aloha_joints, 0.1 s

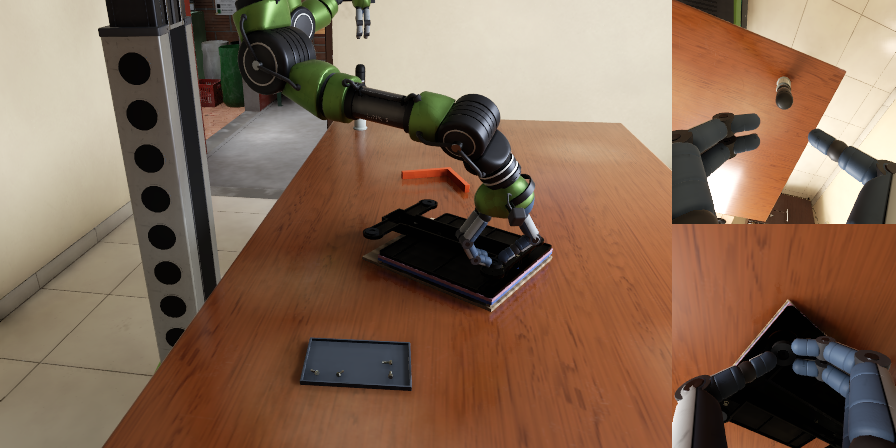R joints 29 12 72 25 -54 136, 537 -438 63, -5 -1 -100, -100 -9 5, 14, tips 0 -16 128, 12 16 131, -12 16 131. L joints 49 11 113 -27 -93 -143, 344 604 293, -1 0 -100, -9 100 0, 47, tips 0 33 129, 12 -31 130, -12 -31 130. Torso joints 738. Base. Camera 302 -1240 511, -2 90 -42, 100 2 -2
[0.862, 0.186, 1.970, -0.478, -1.619, -2.503, 0.37, 0.000, 0.033, 0.129, 0.012, -0.031, 0.130, -0.012, -0.031, 0.130, 0.514, 0.214, 1.256, 0.435, -0.950, 2.379, 0.11, 0.000, -0.016, 0.128, 0.012, 0.016, 0.131, -0.012, 0.016, 0.131, 0.738, 0.000, 0.000, 0.000]

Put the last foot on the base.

[0.862, 0.186, 1.970, -0.478, -1.619, -2.503, 0.37, 0.000, 0.033, 0.129, 0.012, -0.031, 0.130, -0.012, -0.031, 0.130, 0.516, 0.217, 1.229, 0.444, -0.929, 2.364, 0.00, 0.000, -0.011, 0.126, 0.012, 0.012, 0.129, -0.012, 0.012, 0.129, 0.738, 0.000, 0.000, 0.000]
